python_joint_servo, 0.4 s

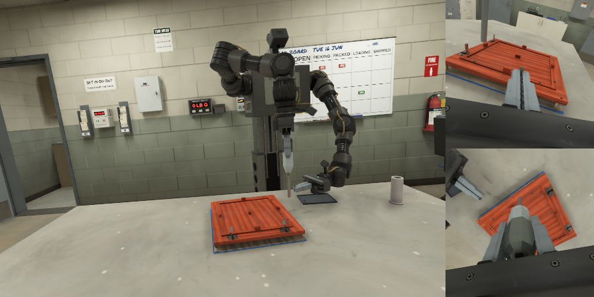R joints 102 24 -117 85 -68 12 88, 590 -230 278, 1 1 -100, 89 -46 1, 34. L joints 47 -2 -125 39 44 31 -100, 503 -147 95, 11 -99 -7, -99 -11 0, 2. Torso joints 851. Base. Camera 1255 -586 428, -97 18 -16, 20 98 -9
right.servo_j([1.780, 0.415, -2.044, 1.478, -1.186, 0.218, 1.538])
right.gripper.move(0.034)
left.servo_j([0.827, -0.028, -2.188, 0.678, 0.761, 0.547, -1.739])
left.gripper.move(0.002)
torso.move(0.851)
base.move(0.000, 0.000, 0.000)

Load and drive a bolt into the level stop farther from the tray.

right.servo_j([1.821, 0.401, -1.950, 1.754, -1.242, 0.171, 1.815])
right.gripper.move(0.024)
left.servo_j([0.827, -0.027, -2.188, 0.680, 0.762, 0.546, -1.739])
left.gripper.move(0.004)
